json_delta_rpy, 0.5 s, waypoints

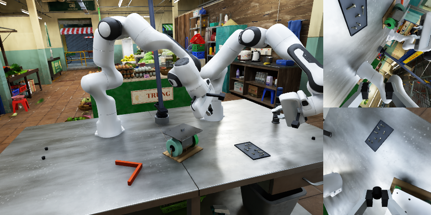R 456 126 210, 0 50 -87, 66 -65 -37, 14. L 510 461 169, -58 -73 -35, 15 -52 84, 27. Camera 1300 -319 541, -92 23 -31, 25 97 -5

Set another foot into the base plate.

{"right": {"position": {"x": -6.8, "y": -35.7, "z": -25.2}, "rotation": {"roll": -23.2, "pitch": 0.9, "yaw": -8.4}, "grip": 0.00}, "left": {"position": {"x": 10.5, "y": 84.2, "z": -31.1}, "rotation": {"roll": 22.0, "pitch": -12.6, "yaw": -0.2}}}
